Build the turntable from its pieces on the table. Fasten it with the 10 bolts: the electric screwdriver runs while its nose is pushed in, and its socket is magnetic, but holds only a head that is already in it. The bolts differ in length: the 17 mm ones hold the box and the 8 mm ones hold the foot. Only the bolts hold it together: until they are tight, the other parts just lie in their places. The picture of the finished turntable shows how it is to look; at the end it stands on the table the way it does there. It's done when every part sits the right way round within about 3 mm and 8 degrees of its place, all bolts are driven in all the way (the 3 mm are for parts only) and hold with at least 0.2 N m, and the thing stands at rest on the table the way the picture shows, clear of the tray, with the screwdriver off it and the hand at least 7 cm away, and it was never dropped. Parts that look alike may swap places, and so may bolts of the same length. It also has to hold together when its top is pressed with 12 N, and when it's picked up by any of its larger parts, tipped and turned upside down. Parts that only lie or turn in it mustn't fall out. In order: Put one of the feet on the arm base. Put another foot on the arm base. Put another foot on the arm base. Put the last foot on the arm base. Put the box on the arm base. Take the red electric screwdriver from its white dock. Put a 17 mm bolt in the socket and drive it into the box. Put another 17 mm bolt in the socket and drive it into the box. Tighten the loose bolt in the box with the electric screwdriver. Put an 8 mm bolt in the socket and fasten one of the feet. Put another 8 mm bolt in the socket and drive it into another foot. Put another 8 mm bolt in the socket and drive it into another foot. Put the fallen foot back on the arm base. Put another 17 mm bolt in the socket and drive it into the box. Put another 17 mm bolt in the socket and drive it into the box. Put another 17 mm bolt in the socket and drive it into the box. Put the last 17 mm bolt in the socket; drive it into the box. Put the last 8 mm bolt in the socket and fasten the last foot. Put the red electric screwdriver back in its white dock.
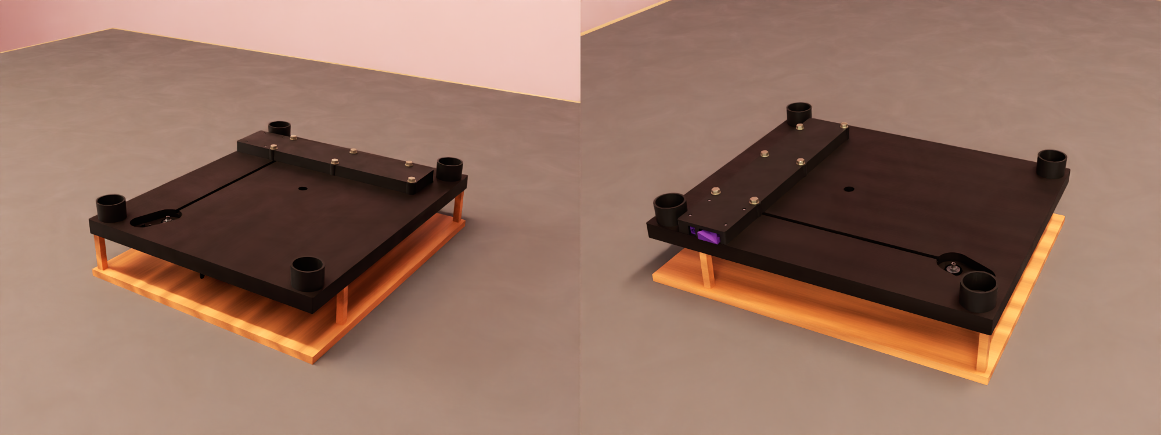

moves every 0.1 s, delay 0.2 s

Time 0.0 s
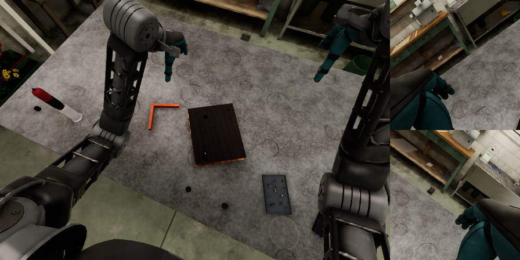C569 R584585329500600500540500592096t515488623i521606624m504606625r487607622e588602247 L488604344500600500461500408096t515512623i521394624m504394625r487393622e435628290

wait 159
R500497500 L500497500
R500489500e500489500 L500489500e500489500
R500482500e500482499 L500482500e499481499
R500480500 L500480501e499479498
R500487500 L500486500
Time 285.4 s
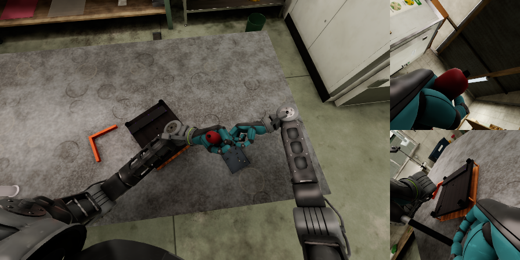C569 R536652292446521418426534558000t517541605i519554607m507545563r490543555e579624229 L523611275552478417434551445000t535439604i519464571m506466570r491468564e417646243

hold
R500500500
hold
R500500500502503500500 Li502489486
R500500500506509501500
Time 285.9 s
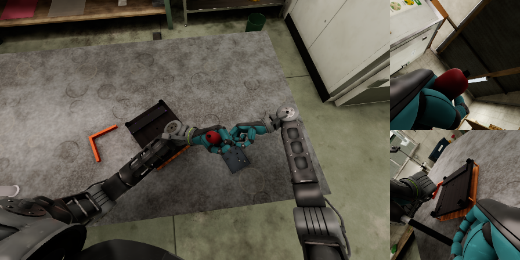C569 R537652292446521418426534558000t517541605i519554607m507545563r490543555e579624229 L523611275551478417434551445000t535439604i519464571m506466570r491468564e417646243

R500499499509514502500
R501499498509516503500t501504498 Lm500491488
R501499498509516503500 Lr499490491
R501500499510516503500
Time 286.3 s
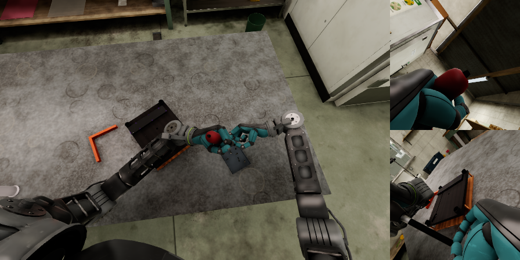C569 R536652293435527430435526571000t517541605i519554607m507545563r490543555e582628222 L523611275551478417434551446000t535439604i520464571m506466570r491468564e417646243

R501500500510516503500
R500500498510516503500
R500499498509516503500e499510466
R500499498509515503500
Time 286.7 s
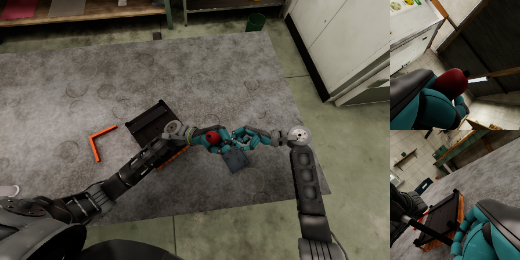C569 R536652293419533451453512587000t517541605i519554607m507545563r490543555e583634208 L523611275551478417434551446000t535439604i520464571m505465570r491468564e417646243

R500500499510515502500
R500500499510516502500
R499500499510516503500
R499500499509516503500
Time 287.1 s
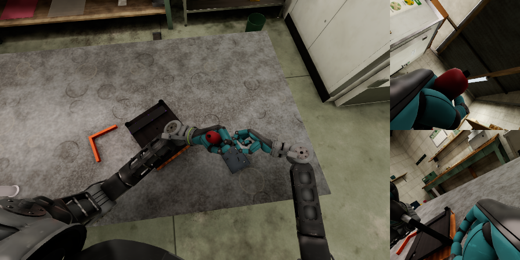C569 R536652294410535476474498596000t517541605i519554607m507545563r490543555e581638194 L523611275552478417434551446000t535439604i520464571m505465570r491468564e417646243

R499500499509516503500
R499500499510516503500
R499500498510516503500
R499500499510516503500
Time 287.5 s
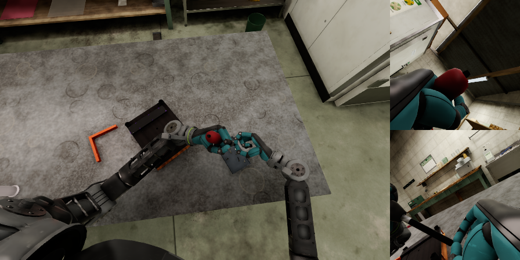C569 R535652294406533503498483599000t517541605i519554607m507545563r490543555e574642181 L523611275552479417434551446000t535439604i520464571m505465570r491468564e417646243

R499500499510515503500
R498500499510515502500
R498500498510516502500e464503483 Li502490485
R498500499510516503500e467501485
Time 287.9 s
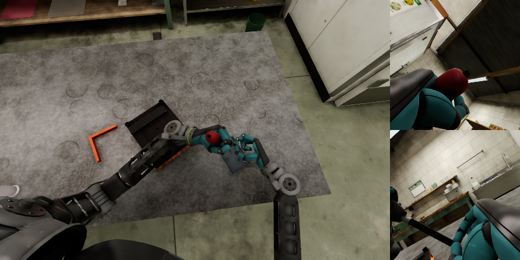C569 R536652295408527530521469593000t517541605i519554607m507545563r490543555e562645171 L523611275552479417434551446000t535439604i520464571m505465570r491468564e417646243

R499501499510516503500e468500488
R499500499510515503500e465499491
R499500499508513502500e471498494
hold
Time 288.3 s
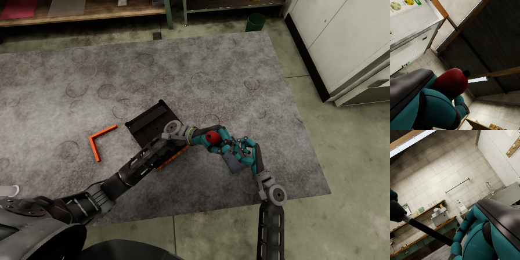C569 R536652295418517554543458580000t517541605i519554607m507545563r490543555e547645165 L523611275552478417434551446000t535439604i520465571m505465570r491468564e417646243

R499499500e500500498
hold
hold
hold
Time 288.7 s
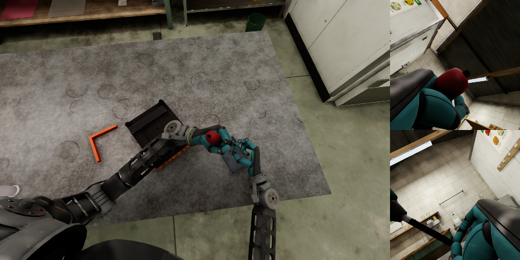C569 R536651295422513562550454573000t517541605i519554607m507545563r490543555e540645163 L523611275551478417434551445000t535439604i520465571m505465570r491468564e417646243

hold
hold
hold
Lm500492487
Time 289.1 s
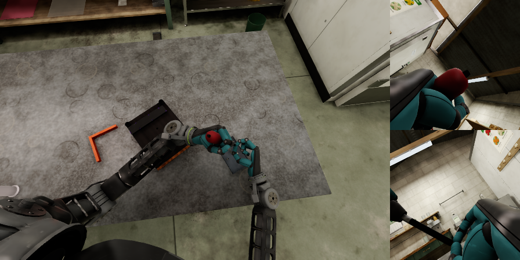C569 R536651295422513562550454573000t517541605i519554607m507545563r490543555e541645163 L523611275552478417434551445000t535439604i520465571m505465570r491468564e417646243

R500499501499498500500e510500499
R500499501495492499500e537499500 Li501489486
R501499502492487498500
R502499502491485497500
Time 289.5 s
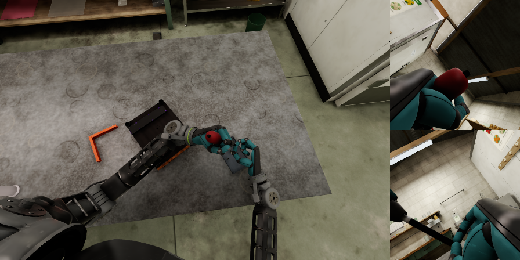C569 R536651295421514559549456575000t517541605i519554607m507545563r490543555e542645163 L523611275552479417434551445000t535439604i520465571m505466570r491468564e417646243

R500499502490484497500e555491512
R499499501490484497500
R500499501490484497500
R501500501490484498500 Li502489486
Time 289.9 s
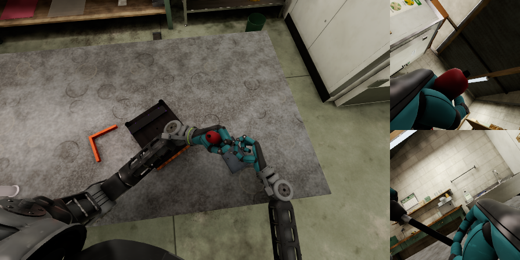C569 R535652295410524537528466590000t517541605i519554607m507545563r490543555e565643166 L523611275552479417434551445000t535439604i519465571m505466570r491468564e417646243

R501500501491484498500e534488523
R500499502491484497500
R501499502490484496500
R500499502490485497500t502505497i501495498
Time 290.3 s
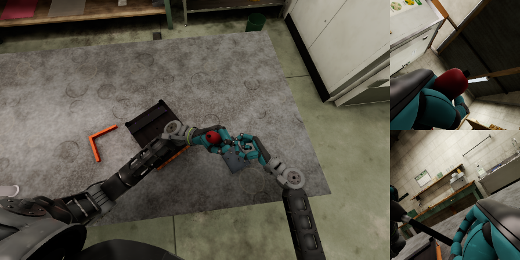C569 R535652294405531511505478598000t517541605i519554607m507545563r490543555e581638175 L523611275552478417434551445000t535439604i520465571m505466570r491468564e417646243

R499500501490485497500 Lm501491488
R499500501491484497500
R500499502491484497500t501505497
R500499502490484497500
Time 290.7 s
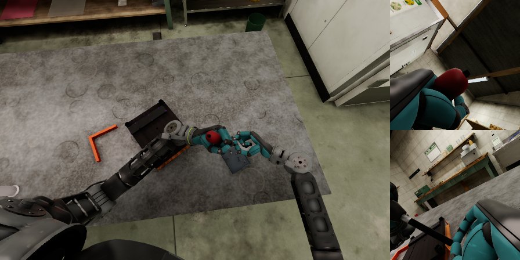C569 R535652293408535485481493598000t518541605i519554607m507545563r490543555e590633186 L523611275552478417434551445000t535439604i520465571m506466570r491468564e417646243

R500499501490484497500
R499500501491484498500
R499500501491484498500
R499500501490484497500
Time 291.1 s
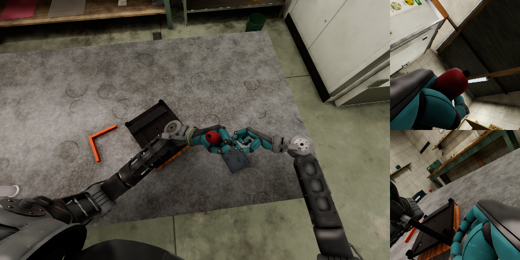C569 R536652293416534458458508591000t518541605i519554607m507545563r490543555e593629200 L523611275551478417434551445000t535439604i520465571m506465570r491468564e417646243

R499500501490484497500
R498500501491484497500
R497500501491484497500e493485534 Lm500491488
R498500501491485497500
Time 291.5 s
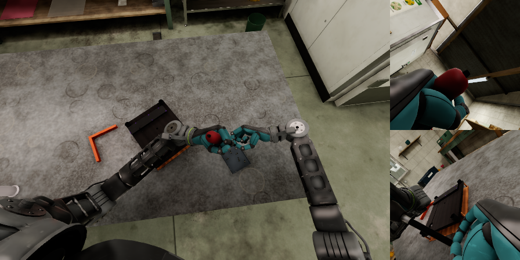C569 R536652292429529435439522576000t518541605i519554607m507545563r490543555e591625215 L523611275551478417434551445000t535439604i520464571m506465570r491468564e417646243

R500500501492487497500
R500499501495492498500
hold
hold
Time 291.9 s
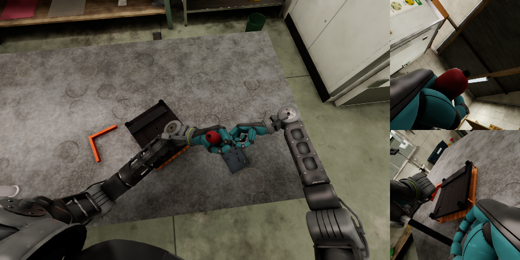C569 R536652292445522419426534559000t518541605i519554607m507545563r490543555e587620228 L523611275551478417434551445000t535439604i520464571m506465570r491468564e417646243

hold
hold
hold
hold
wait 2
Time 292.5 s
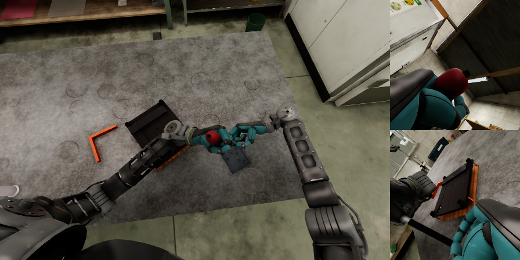C569 R537651292446521419426534558000t518541605i519554607m507545563r490543555e586619230 L523611275551478417434551445000t535439604i520464571m506465570r491468564e417646243

hold
R500500500 Lm500492487
R501501500
R502502501
R502502501
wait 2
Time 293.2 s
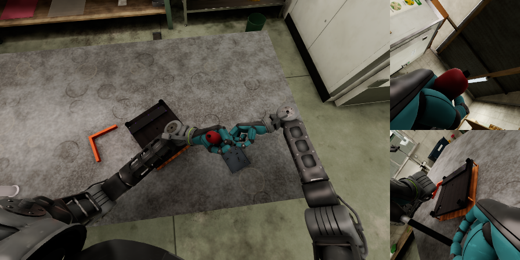C569 R537652292446522418426534558000t518541606i519553607m507545563r490543555e586619230 L523611275551478417434551445000t535439604i520465571m505466570r491468564e417646243

R501501501
hold
hold
hold
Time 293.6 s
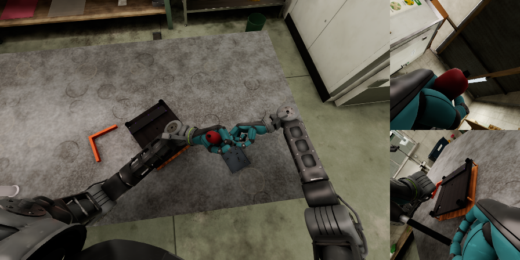C569 R537652293446522419426534558000t518541606i519553607m507545563r490543555e586619231 L523611275551478417434552445000t535439604i520465571m505466570r491468564e418646243

hold
hold
hold
Lm500491488
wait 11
Lr500490492
hold
hold
Lr499490491
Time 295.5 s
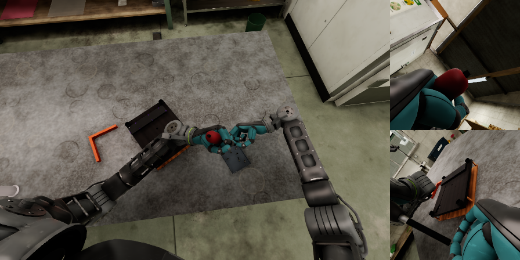C569 R537652293446522419426534558000t518541606i519553607m507545563r490543555e586619231 L523611275551478417434552446000t535439604i520465571m505465570r491468564e418646243

hold
Lm501491487
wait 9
Li502489486
hold
hold
hold
hold
hold
Ri501496498
R500501500t500503498i500498499 Lm500491487
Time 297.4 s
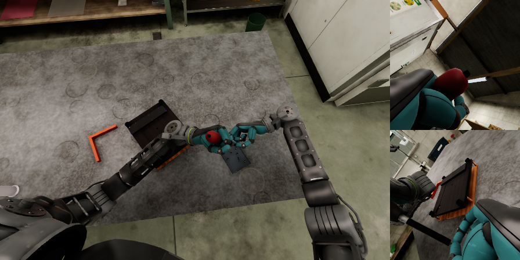C569 R537652293446522419426534558000t518541606i519553607m507545563r490543555e586619231 L523611275551478417434552446000t535439604i520464571m506465570r491468564e418646243

Rt500499500i499500500
Rt500497500i500502500
Rt500495500i500505500
Rt500492500i499508500m500499503r500499503
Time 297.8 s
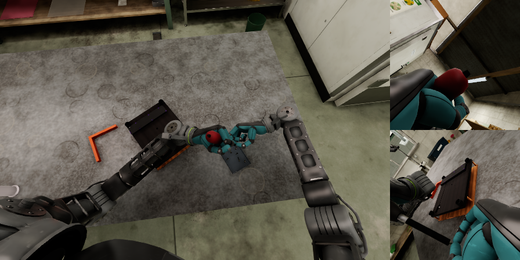C569 R537653293446522419426534558000t518540606i519554607m507545563r490543555e586619231 L523611275551478417434552446000t535439604i520464571m506465570r491468564e418646243

Rm500499507r500498506 Lr499490490
Rt499496501m500498507r500498508
Rm500500506
Rm500500505r500500504
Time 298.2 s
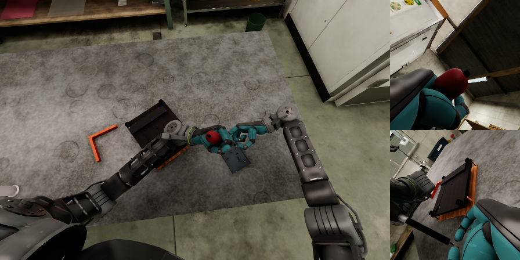C569 R537653293446522419426534558005t518532606i518561607m507544568r490541560e586619231 L523611275551478417434551446000t535439604i520464571m505465570r491468564e417646243

Ri500501500m500500502
R501500501m500500502r500500502 L499498500r499490491
R503500503 L498496500
R505498507 L496493500
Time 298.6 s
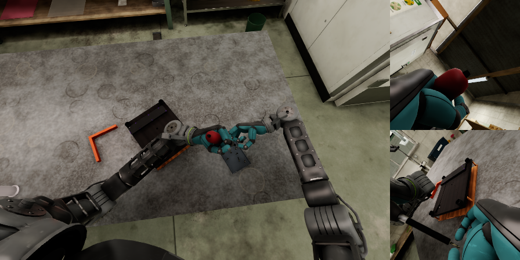C569 R537652293446522419426534558006t518532606i518563607m507543573r490541565e586619231 L523611275551478417434551446000t535439604i520464571m505465570r491468564e417646243

R507497511 L495490499
R502499515504503499500 L491491504500499502500
R492502518509508497500 L486495513500499504500
R480505522511511496500 L479500523499499506500
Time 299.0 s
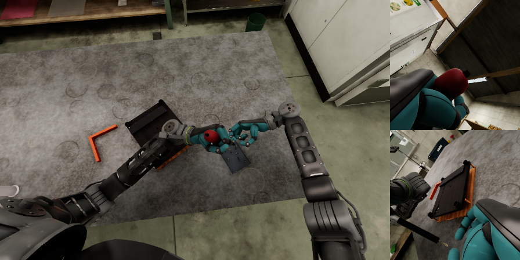C569 R539652296446522419426534558007t518532607i518563607m507543574r490540566e585617234 L521608275552478417434551445000t535439604i520464571m505465570r491468564e416646243

R471506528512512495500 L473503530498499509500
R465505532512512494500e492502503 L469506534497498510500e471488517
R463505532511511494500 L467506537497498510500
R463505530511512493500 L468505537498498511500
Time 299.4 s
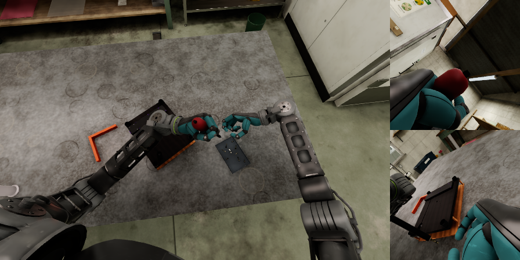C569 R530654307436538433439527574007t518532607i518563607m507543574r490540566e583618233 L511609285555481419430542443000t535439604i520464571m505465570r491468564e408644247

R460502528511512492500 L469505536498498511500
R458500527511512492500 L469504536497498510500
R457498529510513492500 L469504536497499510500
R459498528509513491500e488497510 L469503537498499511500
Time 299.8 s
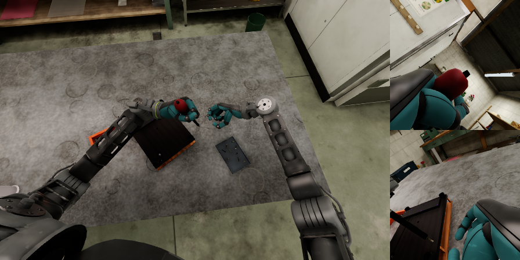C569 R513657321432555452455520587007t518532607i518563607m507543574r490540566e578620236 L498612301560487421426528439000t535439604i520464571m505465570r491468564e397638254

R459497525509512490500 L470502537498498511500
R458498523509512490500 L469502536497498510500e482480519
R457498522508512490500 L469501535497498510500
R462502516507512489500 L473505529498499509500
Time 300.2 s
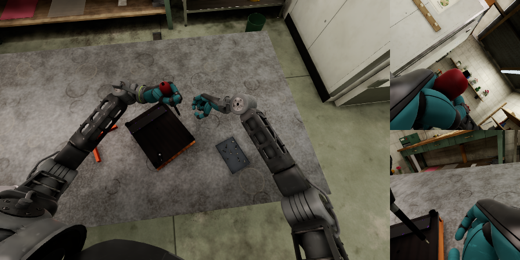C569 R495656333433569472473513596007t518532607i518563607m507543574r490540566e572619240 L485613317564492423425514436000t535439604i520464571m505465570r491468564e389631262

R471507509507512488500 L481512521499499507500
R483510499507512488500 L491516511
R491509493506512488500 L498515503
R496506494504509491500 L501510500
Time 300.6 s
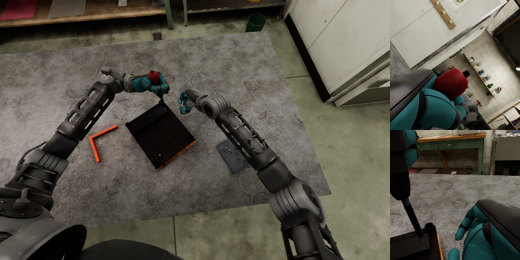C568 R481659339443581491492505600007t518532607i518563607m507543574r490540566e564617245 L475617328566497425425503434000t535439604i520464571m505465570r491468564e385625268

L501504500501500501500
L500500501
hold
hold
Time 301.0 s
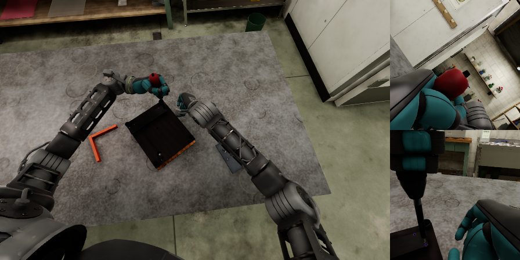C569 R480661338451587501502500600007t518532607i518563607m507543574r490540566e563620243 L475621329566497425425503434000t535439604i520464571m505465570r491468564e386626268

hold
hold
hold
hold
hold
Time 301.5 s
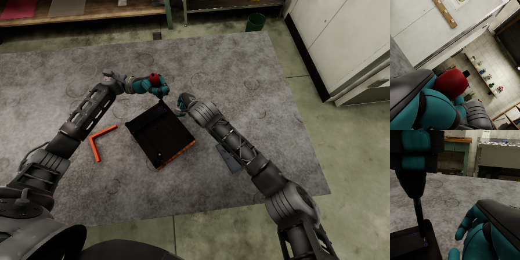C569 R480661338451587500502501600007t518532607i518563607m507543574r490540566e562620243 L475621329566497425425503434000t535439604i520464571m505465570r491468564e386625268

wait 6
Lr500489492
hold
hold
Li501489486r499490491
hold
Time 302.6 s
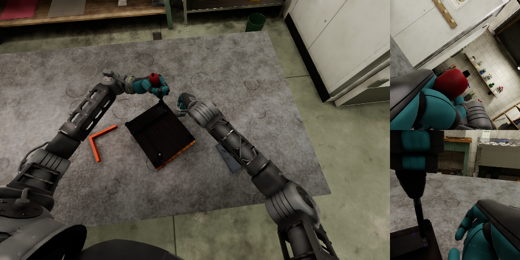C569 R480661338451587500502501600007t518532607i518563607m507543574r490540566e562620243 L475621329566497425425503434000t535439604i520464571m505465570r491468564e386625268

hold
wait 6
Li502489486
hold
Lr499490490
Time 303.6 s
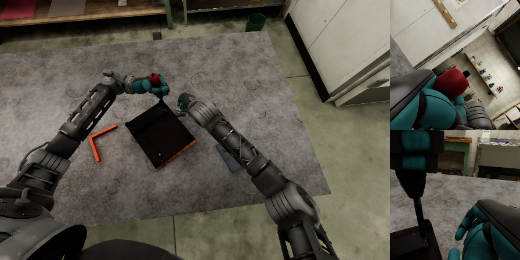C569 R480661338451587500502501600007t518532607i518563607m507543574r490540566e562620243 L475621329566497425425503434000t535439604i519464571m505465570r491468564e386625268

hold
hold
hold
hold
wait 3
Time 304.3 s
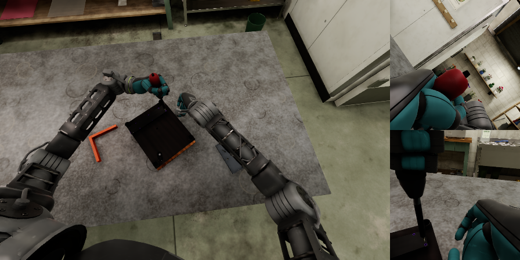C569 R480661338451587500502501600007t518532607i518563607m507543574r490540566e562620243 L475621329566497425425503434000t535439604i520464571m505465570r491468564e386625268

hold
Lr499490491
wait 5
L500500501
L501502501
L501503501
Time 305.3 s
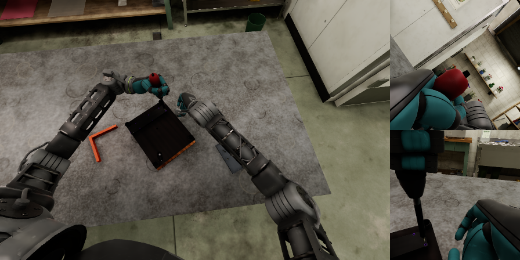C569 R480661338451587500502501600007t518532607i518563607m507543574r490540566e562620243 L475621329566497425425503434000t535439604i520464571m505465570r491468564e386625268

L500504501
hold
L500501501
L500500500
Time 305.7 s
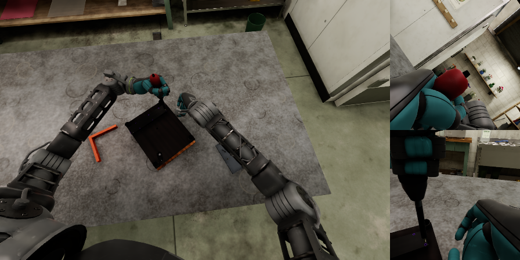C569 R480661338451587500502501600007t518532607i518563607m507543574r490540566e562620243 L475622329566497425425503434000t535439604i520464571m505465570r491468564e386626268

L500501500
L500501500
L500501500
L500501500
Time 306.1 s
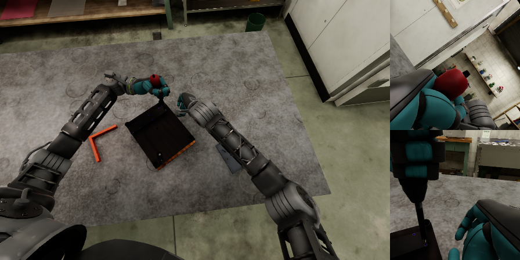C569 R480661338451587500502501600007t518532607i518563607m507543574r490540566e562620243 L475623329566497425425503434000t535439604i520464571m505465570r491468564e386626268

L500501500
L501502500
L500499500
L500499500
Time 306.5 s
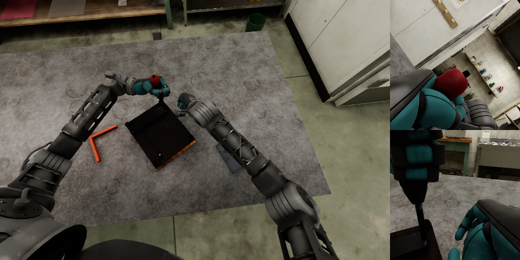C569 R480661338451587501502501600007t518532607i518563607m507543574r490540566e562620243 L475623329566497425425503434000t535439604i520464571m505465570r491468564e386626268

hold
hold
hold
Li502490485
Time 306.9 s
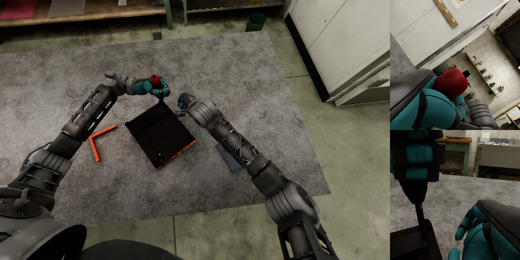C569 R480661338451587500502501600007t518532607i518563607m507543574r490540566e563620243 L475623329566498425425503434000t535439604i520464571m505465570r491468564e386626268

Lr500490491
hold
hold
hold
Lm500491488r499490491
